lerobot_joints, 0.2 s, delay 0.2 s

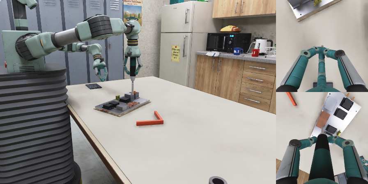R joints 112 45 -108 86 -109 106 75, 552 -300 209, 3 1 -100, -34 94 0, 27, tips 0 -22 146, 20 13 146, -15 9 146. L joints 84 36 -90 104 -102 70 -107, 487 37 105, -1 -52 -86, -89 -39 24, 0, tips 0 4 145, 4 -1 145, -5 -4 146. Torso joints 286. Base. Camera -10 -1335 421, 48 83 -27, 87 -50 1
{"right_j1.pos": 111.6, "right_j2.pos": 44.7, "right_j3.pos": -107.8, "right_j4.pos": 85.7, "right_j5.pos": -108.5, "right_j6.pos": 105.8, "right_j7.pos": 75.4, "right_grip.pos": 19, "right_thumb_x.pos": 0.0, "right_thumb_y.pos": -22.2, "right_thumb_z.pos": 145.6, "right_index_x.pos": 20.1, "right_index_y.pos": 12.8, "right_index_z.pos": 145.8, "right_middle_x.pos": -15.3, "right_middle_y.pos": 8.9, "right_middle_z.pos": 145.8, "left_j1.pos": 84.4, "left_j2.pos": 35.8, "left_j3.pos": -89.6, "left_j4.pos": 104.1, "left_j5.pos": -101.7, "left_j6.pos": 70.2, "left_j7.pos": -107.3, "left_grip.pos": 0, "left_thumb_x.pos": 0.0, "left_thumb_y.pos": 3.9, "left_thumb_z.pos": 145.1, "left_index_x.pos": 4.2, "left_index_y.pos": -1.2, "left_index_z.pos": 145.2, "left_middle_x.pos": -5.3, "left_middle_y.pos": -4.2, "left_middle_z.pos": 145.8, "t1.pos": 286.5, "forward.pos": 0.0, "left.pos": 0.0, "turn_left.pos": 0.0}

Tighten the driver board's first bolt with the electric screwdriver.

{"right_j1.pos": 111.4, "right_j2.pos": 55.8, "right_j3.pos": -107.8, "right_j4.pos": 96.2, "right_j5.pos": -112.5, "right_j6.pos": 105.0, "right_j7.pos": 90.7, "right_grip.pos": 8, "right_thumb_x.pos": 0.0, "right_thumb_y.pos": 7.4, "right_thumb_z.pos": 128.1, "right_index_x.pos": -15.4, "right_index_y.pos": -8.2, "right_index_z.pos": 118.0, "right_middle_x.pos": 19.1, "right_middle_y.pos": -10.7, "right_middle_z.pos": 116.0, "left_j1.pos": 84.4, "left_j2.pos": 35.8, "left_j3.pos": -89.6, "left_j4.pos": 104.0, "left_j5.pos": -101.6, "left_j6.pos": 70.2, "left_j7.pos": -107.4, "left_grip.pos": 32, "left_thumb_x.pos": 0.0, "left_thumb_y.pos": -24.1, "left_thumb_z.pos": 123.2, "left_index_x.pos": -30.5, "left_index_y.pos": 17.5, "left_index_z.pos": 109.8, "left_middle_x.pos": 29.7, "left_middle_y.pos": 17.0, "left_middle_z.pos": 110.4, "t1.pos": 286.5, "forward.pos": 0.0, "left.pos": 0.1, "turn_left.pos": 0.0}
